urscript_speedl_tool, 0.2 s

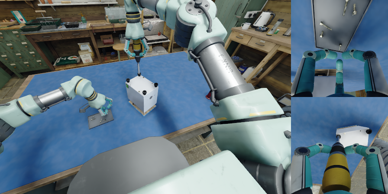R -45 246 538, 4 100 0, 7 -1 -100, 31, tips 0 -30 134, 21 9 133, -15 8 131. L -247 531 388, 20 97 17, -93 14 33, 14, tips 0 15 133, 13 -7 133, -13 -7 133. Base. Head -19 47. Camera 568, 0 73 68, 100 0 0

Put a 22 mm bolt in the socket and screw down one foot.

speedl(in_tool([0.008, 0.002, 0.003, 0.00, 0.00, 0.00]), a=5) # right
rq_move(227) # right
set_thumb([0.000, 0.000, 0.000]) # right
set_index([0.000, 0.000, 0.000]) # right
set_middle([0.000, 0.000, 0.000]) # right
speedl(in_tool([0.000, 0.000, 0.000, 0.00, 0.00, 0.00]), a=5) # left
rq_move(229) # left
set_thumb([0.000, 0.000, 0.000]) # left
set_index([0.000, 0.000, 0.000]) # left
set_middle([0.000, 0.000, 0.000]) # left
set_base([0.000, 0.000, 0.00])
set_head([0.00, 0.00])
